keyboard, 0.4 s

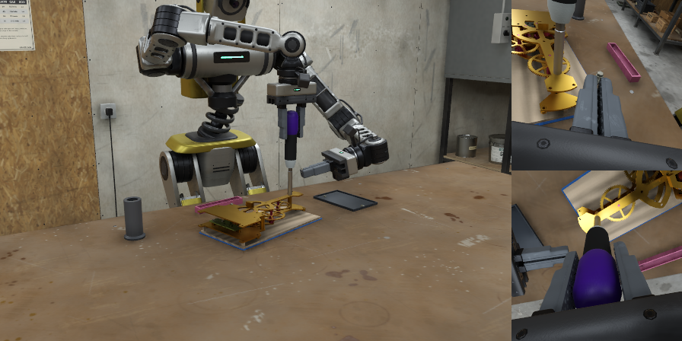R 85 238 1260, 0 100 -1, -88 0 -47, 35. L 129 355 1329, -93 21 -30, -31 0 95, 2. Base. Camera 450, 0 25 97, 100 1 0

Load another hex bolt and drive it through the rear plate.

R> r7 x35 L> z3
